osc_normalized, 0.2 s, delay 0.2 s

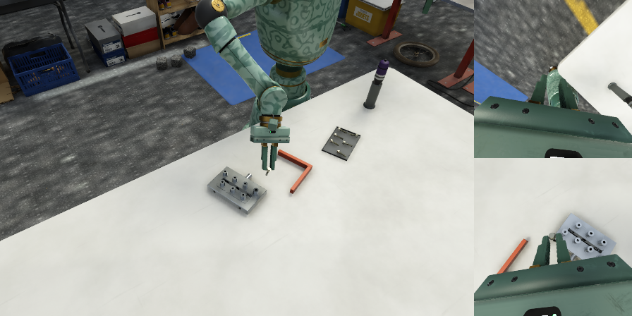R 369 -642 112, 38 -48 -79, -63 -76 16, 13. L 400 361 267, 0 0 -100, 30 -95 0, 24. Base. Camera 758 -1227 911, -45 51 -74, 75 66 0

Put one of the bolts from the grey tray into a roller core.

[-0.025, -0.085, -0.083, 0.010, -0.107, -0.039, 1.00, 0.000, 0.000, 0.000, 0.000, 0.000, 0.000, 0.56, 0.000, 0.000, 0.000]
